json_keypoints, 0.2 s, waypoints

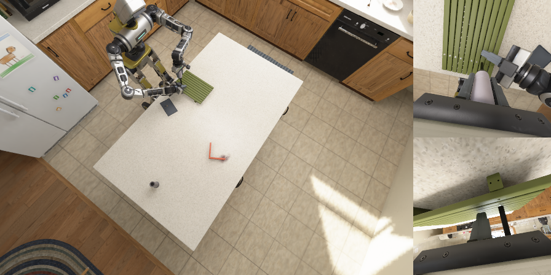R 479 -22 55, 19 79 -58, -97 24 0, 0. L 440 -16 177, 0 0 -100, -6 -100 0, 34. Base. Camera 1066 -690 1364, -13 27 -95, 85 53 4
{"right": {"points": [455.8, -117.3, 123.8, 488.9, -24.4, 54.8, 469.5, -19.6, 54.8]}, "left": {"points": [440.2, -16.6, 296.7, 438.3, -43.2, 176.6, 441.7, 10.5, 176.8]}, "base": [0.0, 0.0, 0.000]}

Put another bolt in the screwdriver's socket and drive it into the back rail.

{"right": {"points": [455.9, -116.6, 124.3, 488.9, -23.7, 55.3, 469.4, -18.9, 55.3]}, "left": {"points": [440.5, -15.7, 292.6, 438.7, -37.9, 172.7, 441.9, 5.8, 172.5]}, "base": [0.0, 0.0, 0.001]}
